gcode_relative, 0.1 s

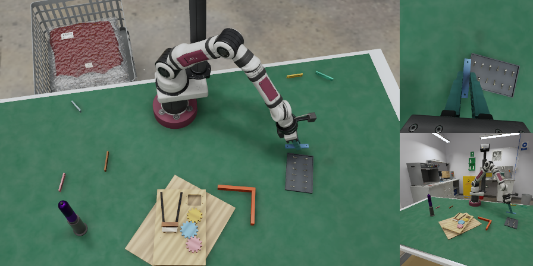R 262 406 75, 5 38 -92, 99 -13 0, 13. Camera 978 -49 1504, -50 7 -87, 16 99 -1

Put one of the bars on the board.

G91 G1 X9.0 Y-20.9 Z2.2 A0.0 B0.0 C0.0 S7.7
